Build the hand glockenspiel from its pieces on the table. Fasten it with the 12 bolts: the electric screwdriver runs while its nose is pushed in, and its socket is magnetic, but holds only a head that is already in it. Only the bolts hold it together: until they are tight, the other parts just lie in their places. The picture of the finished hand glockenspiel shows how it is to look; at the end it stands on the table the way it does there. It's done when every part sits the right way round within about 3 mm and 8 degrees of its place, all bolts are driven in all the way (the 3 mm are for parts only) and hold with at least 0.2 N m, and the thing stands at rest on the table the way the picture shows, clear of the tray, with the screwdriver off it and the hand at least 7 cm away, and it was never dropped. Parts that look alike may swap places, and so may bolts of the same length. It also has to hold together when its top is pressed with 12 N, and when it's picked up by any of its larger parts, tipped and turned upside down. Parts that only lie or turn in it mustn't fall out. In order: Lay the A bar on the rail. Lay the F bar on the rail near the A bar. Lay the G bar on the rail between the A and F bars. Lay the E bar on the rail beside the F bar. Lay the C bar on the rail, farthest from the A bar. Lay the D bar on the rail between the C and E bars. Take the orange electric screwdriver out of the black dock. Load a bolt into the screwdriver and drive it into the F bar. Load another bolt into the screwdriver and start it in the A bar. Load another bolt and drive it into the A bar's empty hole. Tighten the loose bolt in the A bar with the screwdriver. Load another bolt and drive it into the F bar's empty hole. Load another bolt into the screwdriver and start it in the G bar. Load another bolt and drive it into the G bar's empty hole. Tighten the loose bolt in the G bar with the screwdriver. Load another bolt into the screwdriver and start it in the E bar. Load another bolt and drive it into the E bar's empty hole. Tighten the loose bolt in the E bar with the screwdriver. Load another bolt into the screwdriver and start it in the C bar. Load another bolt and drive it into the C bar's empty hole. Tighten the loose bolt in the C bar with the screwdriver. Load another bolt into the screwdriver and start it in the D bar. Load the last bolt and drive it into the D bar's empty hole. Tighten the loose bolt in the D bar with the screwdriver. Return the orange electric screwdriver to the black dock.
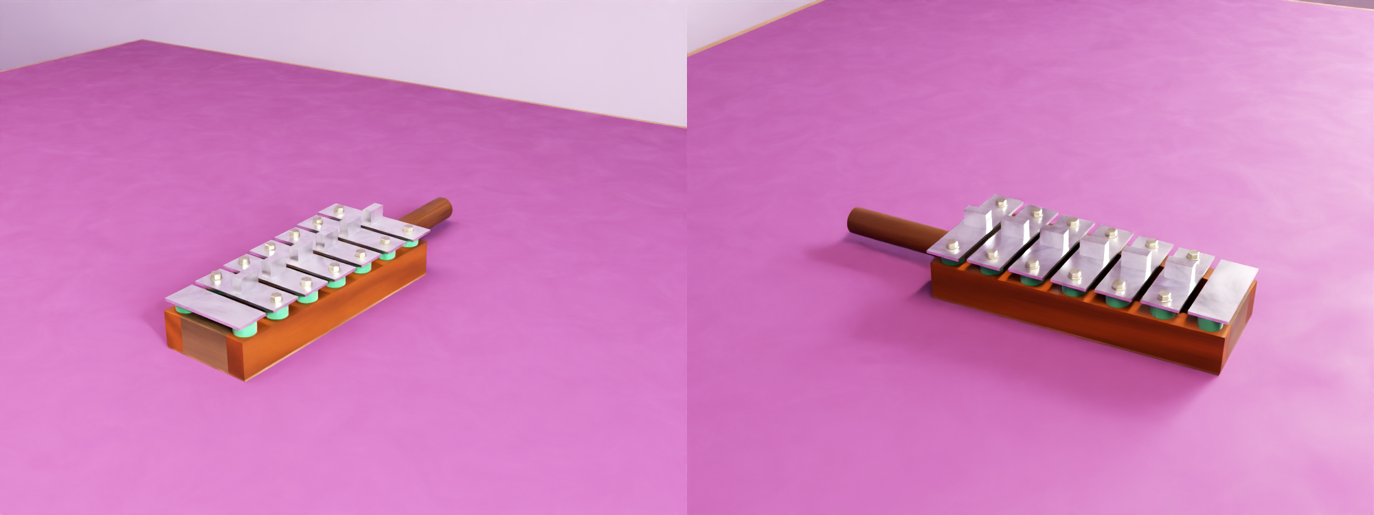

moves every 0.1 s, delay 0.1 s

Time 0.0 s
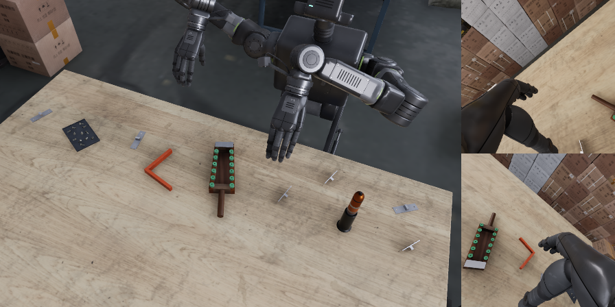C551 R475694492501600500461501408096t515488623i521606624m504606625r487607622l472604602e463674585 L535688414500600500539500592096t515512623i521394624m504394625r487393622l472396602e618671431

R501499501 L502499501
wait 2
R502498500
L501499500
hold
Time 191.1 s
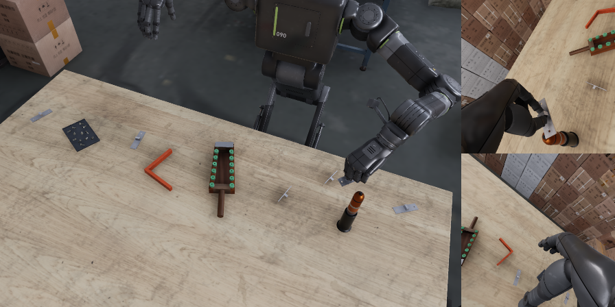C551 R447658505501600500460501408096t515488623i521606624m504606625r487607622l472604602e441628603 L584713404500600499588501548000t516462624i516445626m506456567r490459559l478459554e657690465

B500469500
B500479500
B500489500
hold
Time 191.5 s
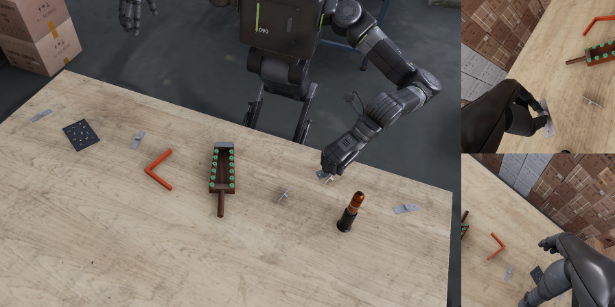C551 R436658510501600500460501408096t515488623i521606624m504606625r487607622l472604602e432628607 L573712409500600499588501548000t516462624i516445626m506456567r490459559l478459554e648689469

hold
hold
hold
hold
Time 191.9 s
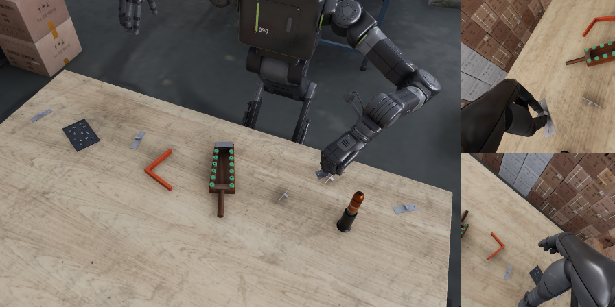C551 R437658509501600500460501408096t515488623i521606624m504606625r487607622l472604602e432628607 L574713408499600499588501548000t516462624i516445626m506456567r490459559l478459554e648689469

hold
hold
hold
hold
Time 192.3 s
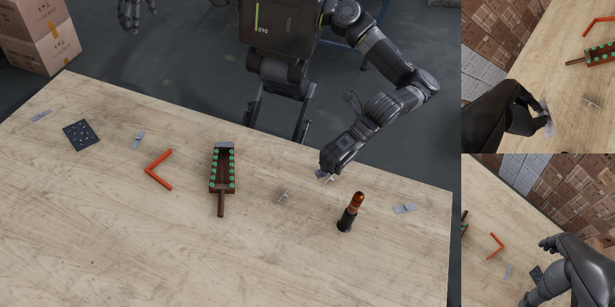C551 R437658509501600500460501408096t515488623i521606624m504606625r487607622l472604602e432628607 L573713409500600499588501548000t516462624i516445626m506456567r490459559l478459554e648689469

hold
hold
hold
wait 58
L498501501
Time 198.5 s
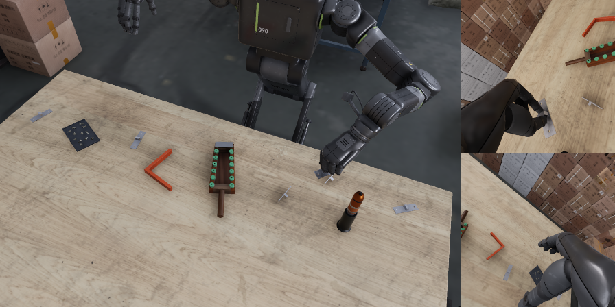C551 R437658509501600500460501408096t515488623i521606624m504606625r487607622l472604602e432628607 L573713409500600499588501548000t516462624i516445626m506456567r490459559l478459554e648689469

L495505503500501500500
L488512510499503500500
L481519517498504500500
L472523524498506500500
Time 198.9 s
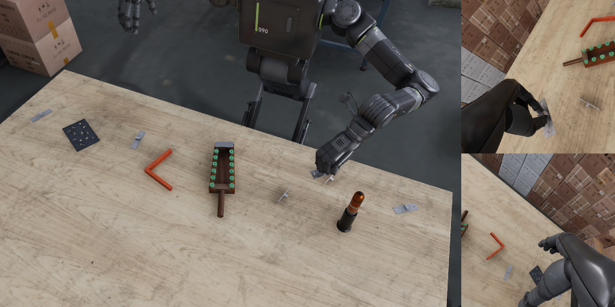C551 R437658509501600500460501408096t515488623i521606624m504606625r487607622l472604602e432628607 L568719413500600497590501544000t516462624i516445626m506456567r490459559l478459554e648692470

L465525529498507500500
L460524531497507500500
L457523532497507500500
L456522533497507500500
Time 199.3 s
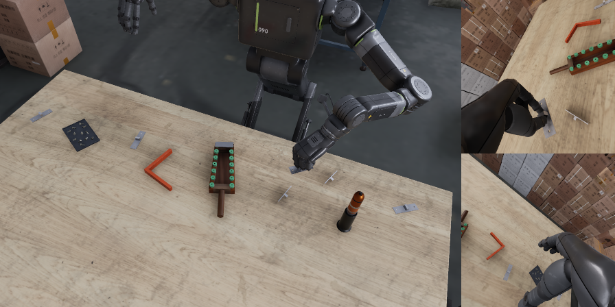C551 R437658509501600500460501408096t515488623i521606624m504606625r487607622l472604602e432628607 L554727424499600494593503536000t516462624i516445626m506456567r490459559l478459554e643699469

L458521535497507500500
L458522537497507500500t502494499
L458523537497507499500
L456524536498507499500t501494498
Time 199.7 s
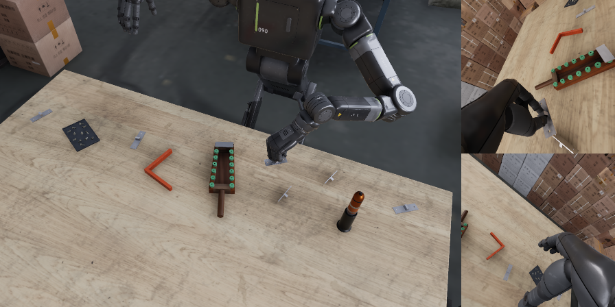C551 R437658509501600500460501408096t515488623i521606624m504606625r487607622l472604602e432628607 L536737439500600490596503526000t516463625i516445626m506456567r490459559l478459554e633707468

L456523534498507500500
L457523533497508500500
L459523533497508500500
L459521534497507500500
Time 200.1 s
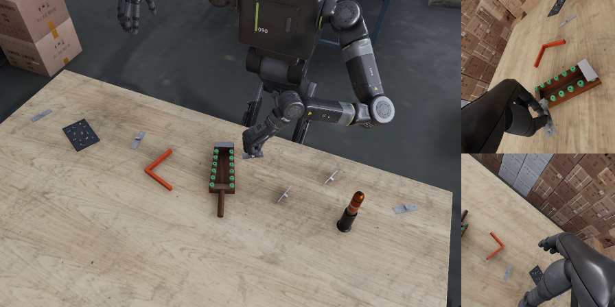C551 R436658509501600500460501408096t515488623i521606624m504606625r487607622l472604602e432628607 L519746452499599487599503516000t516463624i516445626m506456567r490459559l478459554e618716468

L459520534497507500500
L462519532497507500500
L465520530498506501500
L474519523498505501500
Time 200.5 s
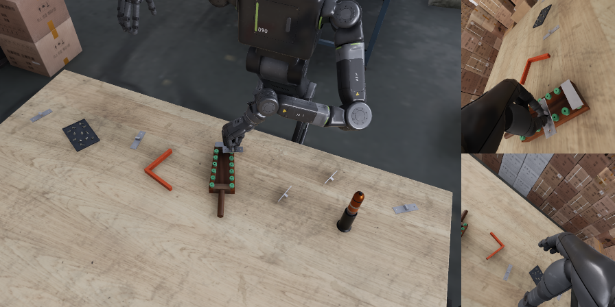C551 R436658510501600500460501408096t515488623i521606624m504606625r487607622l472604602e432628607 L502755466498599483600503506000t516463624i516445626m506456567r490459559l478459554e604723472

L483518516
L491514509499502500500
L497509503
L500504500
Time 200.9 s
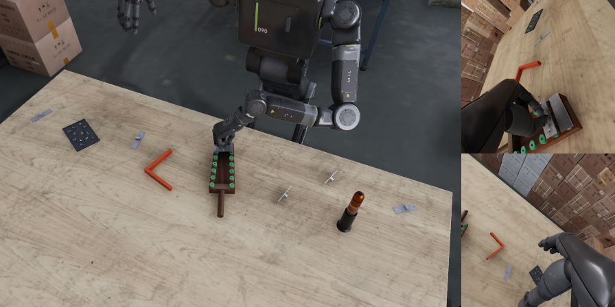C551 R437658509501600500460501408096t515488623i521606624m504606625r487607622l472604602e432628607 L497761470497598482600503503000t516463624i516445626m506456567r490459559l478459554e600726475

Li501507498
hold
L501500500
hold
